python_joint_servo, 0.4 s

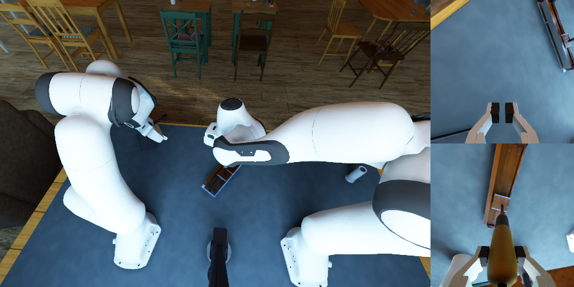R joints 14 -9 37 142 8 45 65, 348 -4 235, 0 0 -100, -33 -94 1, 34. L joints 16 21 -25 135 64 57 68, 521 349 89, 0 -66 -75, -78 -48 41, 8. Camera -87 7 904, 58 5 -81, 9 -100 0
right.servo_j([0.247, -0.156, 0.647, 2.486, 0.132, 0.789, 1.133])
right.gripper.move(0.034)
left.servo_j([0.273, 0.369, -0.444, 2.356, 1.125, 1.003, 1.189])
left.gripper.move(0.008)

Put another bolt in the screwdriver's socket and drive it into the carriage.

right.servo_j([0.246, -0.152, 0.648, 2.492, 0.129, 0.776, 1.135])
right.gripper.move(0.000)
left.servo_j([0.387, 0.467, -0.610, 2.280, 0.917, 0.775, 1.657])
left.gripper.move(0.009)
